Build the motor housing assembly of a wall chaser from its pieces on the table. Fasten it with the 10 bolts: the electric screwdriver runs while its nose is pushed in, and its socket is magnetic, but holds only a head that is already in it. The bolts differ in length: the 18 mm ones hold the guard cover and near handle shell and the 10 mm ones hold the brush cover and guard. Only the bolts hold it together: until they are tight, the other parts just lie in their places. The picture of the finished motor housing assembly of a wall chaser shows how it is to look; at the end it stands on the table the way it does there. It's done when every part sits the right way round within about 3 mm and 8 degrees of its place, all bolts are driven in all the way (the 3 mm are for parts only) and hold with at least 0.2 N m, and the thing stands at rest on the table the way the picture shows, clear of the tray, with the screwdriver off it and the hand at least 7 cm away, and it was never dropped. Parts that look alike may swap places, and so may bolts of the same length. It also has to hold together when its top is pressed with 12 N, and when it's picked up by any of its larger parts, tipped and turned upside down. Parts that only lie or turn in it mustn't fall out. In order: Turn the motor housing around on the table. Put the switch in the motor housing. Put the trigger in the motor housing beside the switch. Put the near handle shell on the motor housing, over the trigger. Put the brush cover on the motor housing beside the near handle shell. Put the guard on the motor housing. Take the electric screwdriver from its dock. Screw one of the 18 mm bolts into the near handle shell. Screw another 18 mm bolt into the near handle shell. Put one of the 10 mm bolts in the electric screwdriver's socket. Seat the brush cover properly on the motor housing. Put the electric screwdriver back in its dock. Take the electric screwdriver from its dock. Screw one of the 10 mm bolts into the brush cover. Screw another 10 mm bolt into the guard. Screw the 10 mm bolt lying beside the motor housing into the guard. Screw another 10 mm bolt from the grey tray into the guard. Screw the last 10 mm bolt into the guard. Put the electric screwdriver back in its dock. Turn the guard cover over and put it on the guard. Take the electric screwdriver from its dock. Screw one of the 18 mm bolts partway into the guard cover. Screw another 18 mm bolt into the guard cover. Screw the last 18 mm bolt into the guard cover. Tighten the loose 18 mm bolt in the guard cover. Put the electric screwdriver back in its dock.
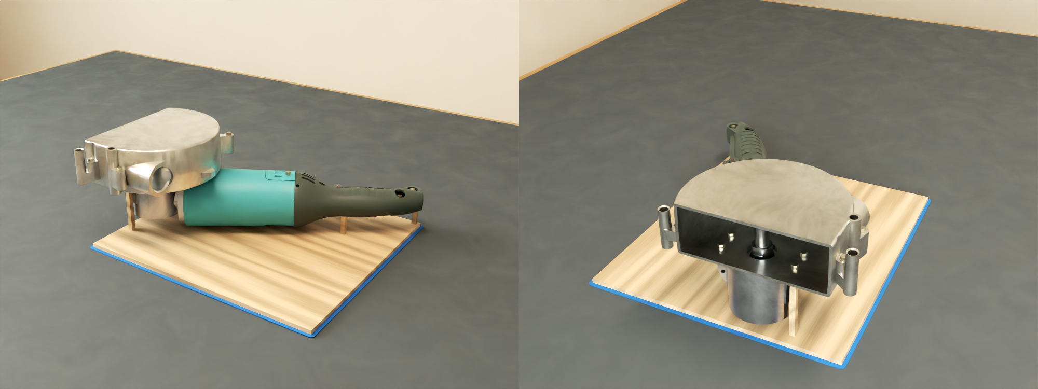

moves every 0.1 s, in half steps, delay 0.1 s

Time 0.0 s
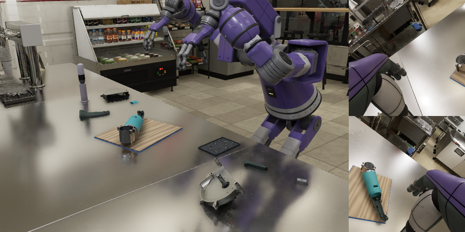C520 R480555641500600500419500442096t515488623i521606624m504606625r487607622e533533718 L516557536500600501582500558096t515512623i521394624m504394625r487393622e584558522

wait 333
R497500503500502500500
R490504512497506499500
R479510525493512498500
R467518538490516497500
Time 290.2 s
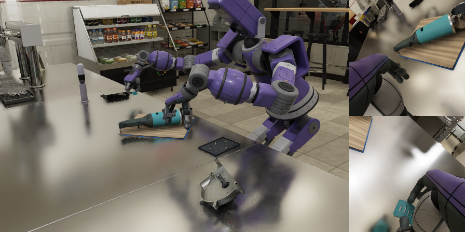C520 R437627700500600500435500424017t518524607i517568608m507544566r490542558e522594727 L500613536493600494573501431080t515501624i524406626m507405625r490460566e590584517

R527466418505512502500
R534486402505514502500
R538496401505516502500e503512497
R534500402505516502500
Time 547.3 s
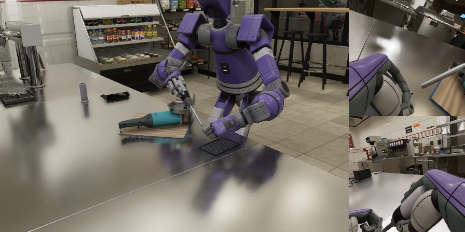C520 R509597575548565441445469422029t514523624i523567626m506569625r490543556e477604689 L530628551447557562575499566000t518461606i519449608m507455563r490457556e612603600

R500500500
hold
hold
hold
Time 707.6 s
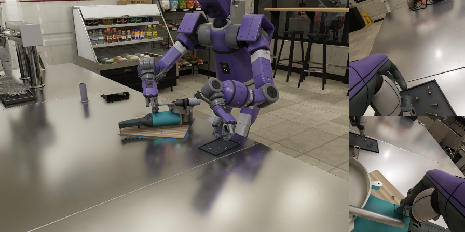C520 R475622600505600497508496400000t516551621i524548625m508550624r490543557e471601695 L544635545481595475429504570005t517468606i518438608m506457574r490460566e601609606

Rt503518490i497488494m498489494
Rt503519489i496485493m498488494
Ri494487494r500500499
Rt501515492i495493496m497490495
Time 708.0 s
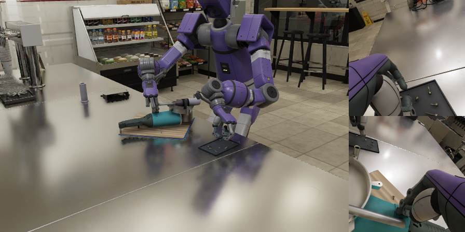C520 R475622600505600496508496400000t517551621i525547625m508551624r490543557e471601695 L544635545481595475429504570005t517468606i518438608m506457574r490460566e601609606

Rt499505498i497497498m497495498r500499501
Rt500506497i497496498r500499502
Rt502519489i494486494m498488494r500500501
hold
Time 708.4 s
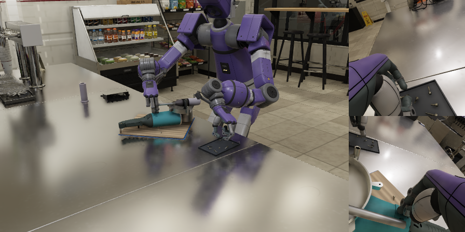C520 R475622600506600496509496400000t515552621i524548625m506550624r490542557e471601695 L544635545481595475429504570005t517468606i518438608m506457574r490460566e601609606

Rr500501499
Rt499506498i497496498m497495498
Rt501520489i494486493m497489493
Rt502520489i494486493
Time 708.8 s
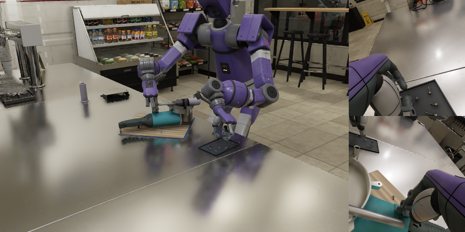C520 R475622600506600496509496400000t516551621i524548625m506550624r490543557e471601695 L544635545481595475429504570005t517468606i518438608m506457574r490460566e601609606

Ri496489494
Rm503491495r500500499
hold
Rm503491496
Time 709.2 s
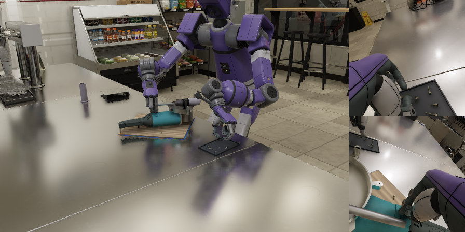C520 R475622600506600497508496400000t513553620i521547624m502548623r490543556e471601695 L544635545481595475429504570005t517468606i518438608m506457574r490460566e601609606

hold
hold
hold
hold
Rm502491495
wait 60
Le512482481
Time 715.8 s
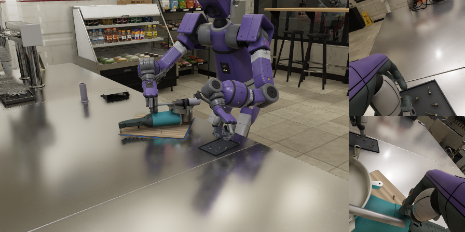C520 R475622600505600497508496400000t513555620i521548624m502548623r490543556e471601695 L544635545481595475429504570005t517468606i518438608m506457574r490460566e601609606

Le522464462
L500500500e524456455
Le520452456
Le517450460
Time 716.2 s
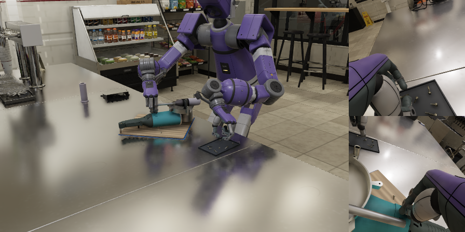C520 R475622600505600497508496400000t513555620i521548624m502548623r490543556e471601695 L544635545481595474429505570005t517468606i518438608m506457574r490460566e605603599

Le512450464
Le511448466
Le507448468
Le504448469
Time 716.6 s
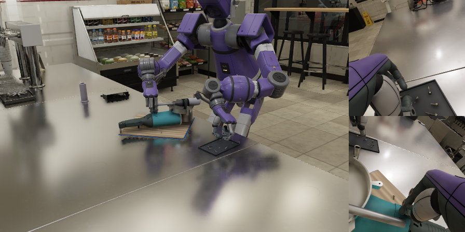C520 R475622600506600497508496400000t513555620i521548624m502548623r490543556e471601695 L544635545481595474429505570005t517468606i518438608m506457574r490460566e608589589

Le500448472
Le497448475
Le494448479
Le492450479
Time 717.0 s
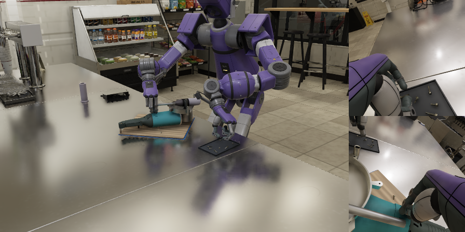C520 R475622600506600497508496400000t513555620i521548624m502548623r490543556e471601695 L544635545481595475429505570005t517468606i518438608m506457574r490460566e608578584

Le491450480
Le487448483
Le484448487
Le481448488
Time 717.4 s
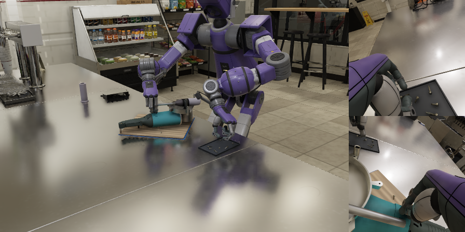C520 R475622600505600497508496400000t513555620i521548624m502548623r490543556e471601695 L544635545481595475429504570005t517468606i518438608m506457574r490460566e606570581

R500502500 L500492500e486452490
R500496500 L501466502
R500490500 L499440503
R500482500 L498418501e516460496
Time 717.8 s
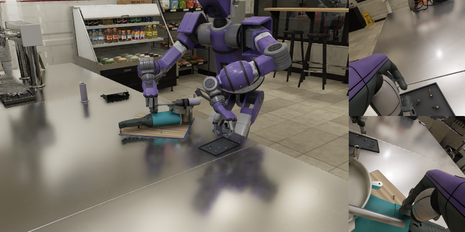C520 R475621600506600497508497400000t513555620i521548624m502548623r490543556e471600694 L544628545481595475429504570005t517468606i518438608m506457574r490460566e605559579

R500478500 L499406503502504499500
R500476500 L495400508507510495500e516444498
R499472503 L490406521512522491500
R497466503 L479428542520538486500
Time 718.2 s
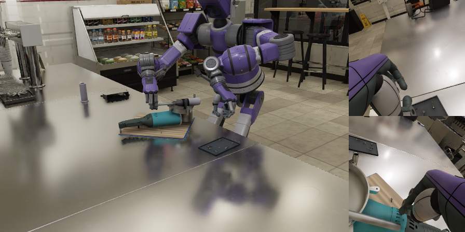C520 R475616600506600497508497400000t513555620i521548624m502548623r490543556e469599693 L543607548482596481435503576005t517468606i518438608m506457574r490460566e608548579

R498464505500502500500 L473456555528550483500e503466503
R495466510500506500500e491488499 L466472559530556483500
R491470516500508500500 L466484557528556483500e492482501
R489476523503508501500e488498509 L466490557526556484500
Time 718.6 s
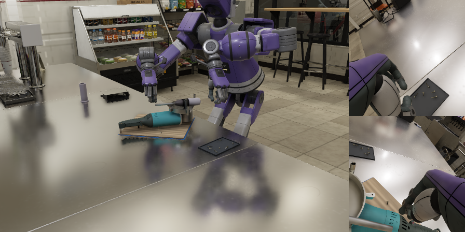C520 R474609603506600497505497400000t513555620i521548624m502548623r490543556e468596694 L537601561492599507470491595005t517468606i518438608m506457574r490460566e608543579

R485472523501510502500 L464486558525558487500e485482499
R484484527502512499500 L467492561526560488500
R481472524500512500500 L466480557523560492500
R482484526503512501500 L466488557520560491500
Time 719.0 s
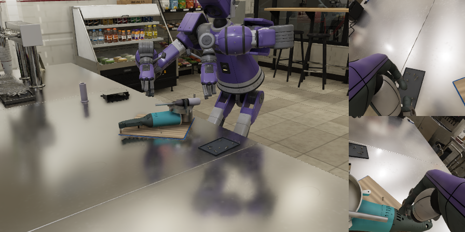C520 R471603608505600497496497400000t513555620i521548624m502548623r490543556e465595697 L529598575508597525512474596005t517468606i518438608m506457574r490460566e604540579

R479482525503512501500 L466488557521560492500
R480480527503512501500 L467490561519560495500
R482478528501512502500 L470490562518562498500
R482478528500510500500 L469490560517562500500
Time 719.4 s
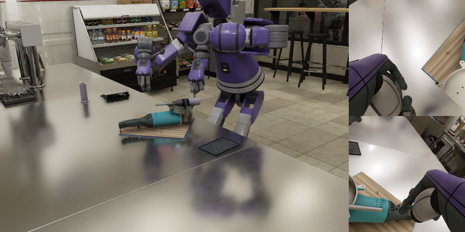C520 R466599614503600497487498401000t513555620i521548624m502548623r490543556e463593700 L523595588525592530551461576005t517468606i518438608m506457574r490460566e598540579

R482478528502510499500 L468488563515562501500
R482480528503512501500 L467486566516562503500
R482482528501512502500 L467486567515562505500
R481482528500512500500 L467486567514562508500e463502505
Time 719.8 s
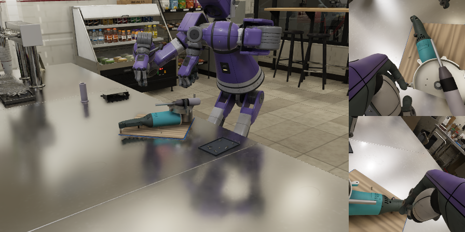C520 R463595619503600498480498402000t513555620i521548624m502548623r490543556e461592703 L517592600535590527578456545005t517468606i518438608m506457574r490460566e593541579

R479480531502512499500e489492517 L467488567514562508500
R479480529503512501500 L467488567512562510500e460510506
R480482527503512501500 L467490567512560515500
R482478526501512502500 L467482567513562517500
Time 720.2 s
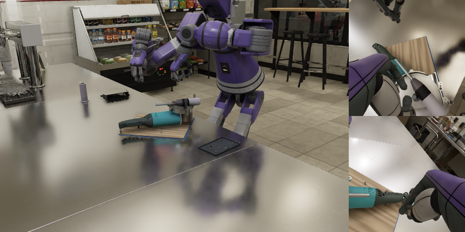C520 R458590626502600498471499404000t513555620i521548624m502548623r490543556e459590707 L509589615539591517592460500005t517468606i518438608m506457574r490460566e584543580

R485486529503512501500 L470488569513562517500
R485482529500512500500 L471484566512558521500
R483480530500512500500e481480524 L472482568511558524500e462514512
R482480528503512501500e478472527 L474482567510558526500
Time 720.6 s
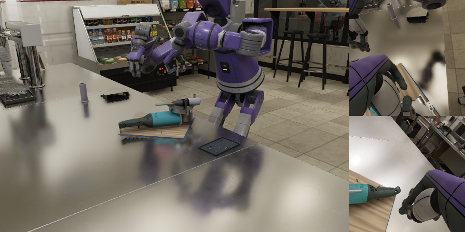C520 R455587632501600499462499407000t513555620i521548624m502548623r490543556e458587711 L502586629531595508586476455005t517468606i518438608m506457574r490460566e575547582

R482480526503510501500 L473484565510558528500
R484482521500510500500e486472526 L476486562512556527500
R486486520500510500500e486470531 L477488564513554529500
R490486519500508500500 L475488567512552534500
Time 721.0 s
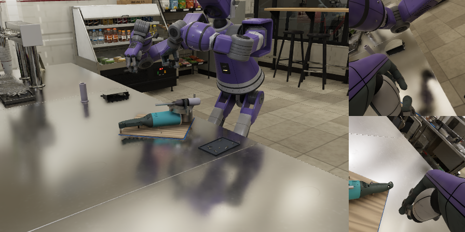C520 R451583637501600500455500411000t513555620i521548624m502548623r490543556e454582716 L496583643513599506562497422005t517468606i518438608m506457574r490460566e566551585

R492488514500506500500 L476490562512548532500
R493492509500504500500 L477492549509538524500e467518521
R494494507 L480494533506526517500e478502515
R497496503500502500500 L488498515503512509500
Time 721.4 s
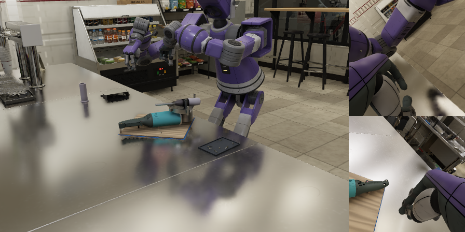C520 R449580640501600499451500413000t513555620i521548624m502548623r490543556e452579720 L489580656494599512531514406005t517468606i518438608m506457574r490460566e557557591

hold
L502502499500500500500
hold
hold
hold
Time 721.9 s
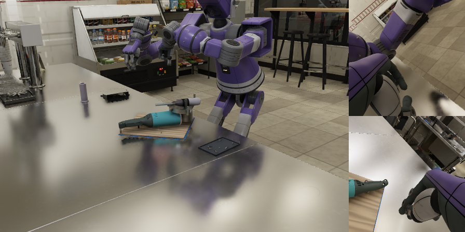C520 R449580640500600499451500413000t513555620i521548624m502548623r490543556e452578720 L489580657493599513529515406005t517468606i518438608m506457574r490460566e557557591

hold
B501502500
B502507500
B503514500
B505520500
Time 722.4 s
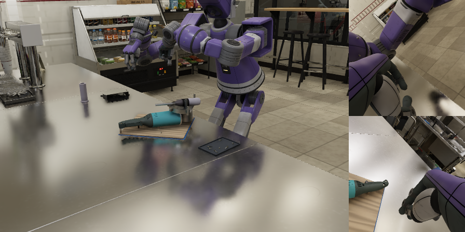C520 R450580639501600499451500413000t513555620i521548624m502548623r490543556e453578719 L490580656493599513529514405005t517468606i518438608m506457574r490460566e558557590

B506524500
B507528500
B508532500
B509534500
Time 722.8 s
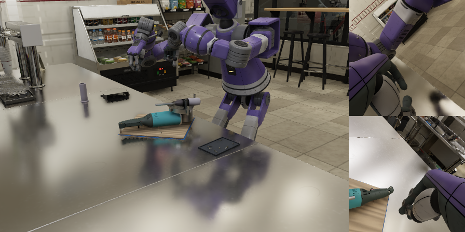C520 R457580630501600499451500413000t513555620i521548624m502548623r490543556e459578710 L497580646493599513529514406005t517468606i518438608m506457574r490460566e564557582

B509535500
B509535500
B509534500
B508531500
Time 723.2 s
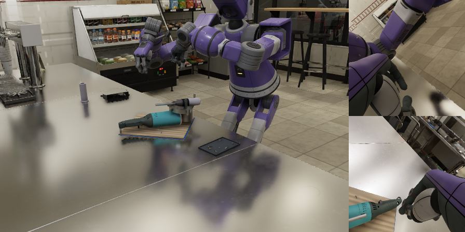C520 R467580615500600499451500413000t513555620i521548624m502548623r490543556e471578694 L507580632493599513529515406005t517468606i518438608m506457574r490460566e575557566

B507528500
B507525500
B506520500
B504514500
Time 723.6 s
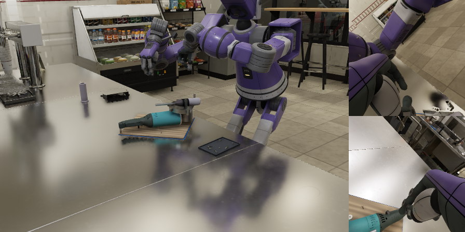C520 R474580605500600500451500413000t513555620i521548624m502548623r490543556e477578685 L514580622492599513529515406005t517468606i518438608m506457574r490460566e582557556

B502509500
hold
hold
hold
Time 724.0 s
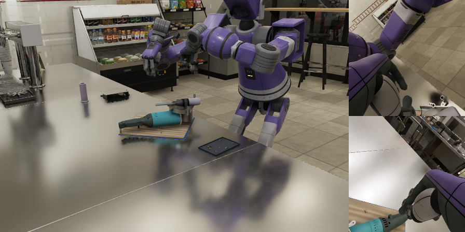C520 R475580604500600500451500413000t513555620i521548624m502548623r490543556e479578683 L516580620493599513529515406005t517468606i518438608m506457574r490460566e584557554

hold
hold
hold
hold
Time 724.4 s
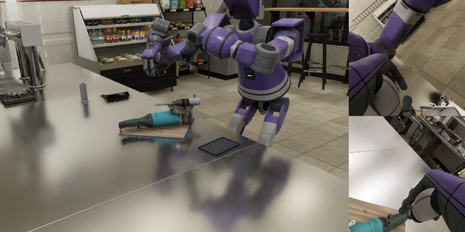C520 R475580604500600499451500413000t513555620i521548624m502548623r490543556e479578683 L515580620493599513529515406005t517468606i518438608m506457574r490460566e583557555

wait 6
Lt500502502i500498503m500500502
Lt501511511i498487513m499500513r500502508
Lt501524517i498472517m498485536r499499529
Lt499535514i502463510m498453546r497470551
Lt500532505i504473502m498441533r497442545
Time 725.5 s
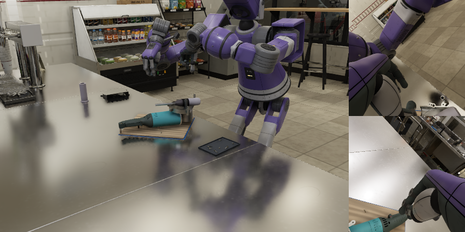C520 R475580604500600499451500413000t513555620i521548624m502548623r490543556e479578683 L515580620493599513529515406026t518480618i516422622m505456592r490462578e583557554

Lt498519500i503490500m500454513r499443523
Lt498508499i503496500m500480501r500464503
Lt498503499m500493499r500484498
hold
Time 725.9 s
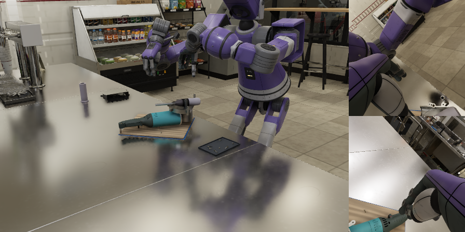C520 R475580604500600499451500413000t513555620i521548624m502548623r490543556e479578683 L515580620493599513529515406096t516512623i521395625m504395626r488398623e583557554

Lm500499500r500497499
hold
hold
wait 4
L500512500t500489502i500506501m500506500r500506500
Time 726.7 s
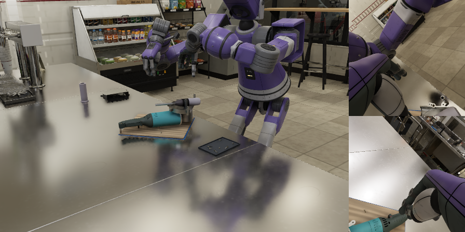C520 R475580604500600499451500413000t513555620i521548624m502548623r490543556e479578683 L515580620493599513529515406096t515513623i521396625m504394625r487394621e583557554

L501534497t500484502i500511501m500511500r500512500
L501560496t500485501i500510500m500512500r500512500
L499580496t500490500i500506499m500512500r500512500
L499582496t500490499i500507499m500512500r500512500
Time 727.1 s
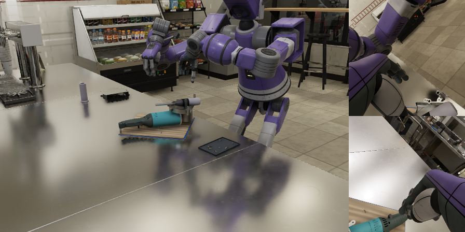C520 R475580604500600499451500413000t513555620i521548624m502548623r490543556e479578683 L515590620493599513529515406074t515496625i521408626m504406625r487406621e585561554

L502572493t500490500i500510500m500512500r500512500e515534499
L502548493t500495500i500511500m500506500r500505500
L502522495t500496500i500504500m500505500r500505500
Lt500502500m500501500
